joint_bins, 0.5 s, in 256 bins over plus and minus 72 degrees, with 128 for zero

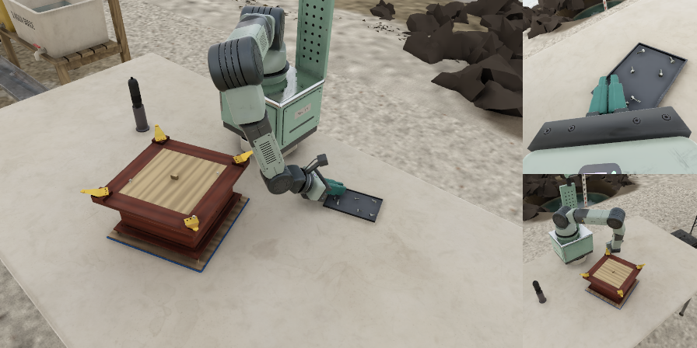R joints -32 75 17 116 67 43 -3, 55 321 781, -79 40 -47, 45 89 0, 6. Camera 862 762 1583, -56 -52 -64, -68 73 0

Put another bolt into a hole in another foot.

127 105 127 142 127 130 146 0
